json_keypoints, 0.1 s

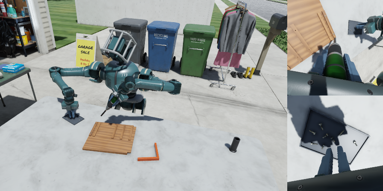R 377 -271 39, 0 0 -100, -31 95 0, 12. L 388 76 243, 0 -58 -82, -47 -72 51, 35. Base. Camera 1360 533 930, -83 -21 -51, -27 96 4
{"right": {"points": [376.2, -271.0, 159.2, 381.6, -286.4, 39.3, 371.7, -256.0, 39.2]}, "left": {"points": [388.7, 145.4, 341.2, 375.5, 56.5, 257.0, 401.3, 96.2, 229.0]}, "base": [0.0, 0.0, 0.000]}

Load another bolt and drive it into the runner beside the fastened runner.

{"right": {"points": [372.5, -272.2, 154.4, 377.7, -287.7, 34.4, 368.1, -257.1, 34.3]}, "left": {"points": [388.3, 146.0, 342.3, 383.3, 69.5, 249.5, 392.7, 83.9, 239.2]}, "base": [-0.1, 0.0, 0.000]}
